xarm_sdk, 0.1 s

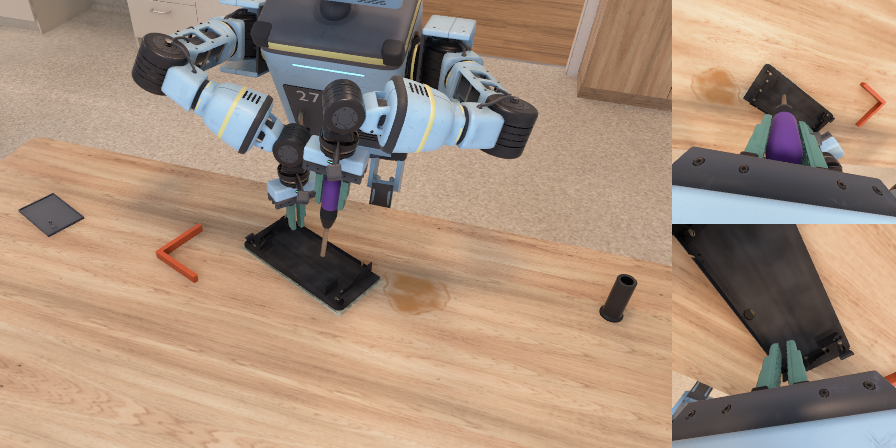R 390 -2 79, 0 1 -100, 73 -68 -1, 10. L 500 115 256, -3 -11 -99, 0 -99 11, 34. Base. Camera 1341 382 942, -73 -22 -65, -30 95 1
right.set_servo_cartesian([390.2, -1.9, 78.8, -179.6, -0.6, 46.9])
right.set_gripper_position(77)
left.set_servo_cartesian([500.3, 114.7, 255.6, 173.8, 1.6, -0.1])
left.set_gripper_position(266)
base.move(0.0, 0.0, 0.0)

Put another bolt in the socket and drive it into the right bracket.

right.set_servo_cartesian([399.3, -48.5, 85.3, -179.6, -0.7, 34.3])
left.set_servo_cartesian([502.2, 68.4, 251.9, 171.0, 1.7, -0.1])
left.set_gripper_position(195)
base.move(0.0, 0.1, 0.0)
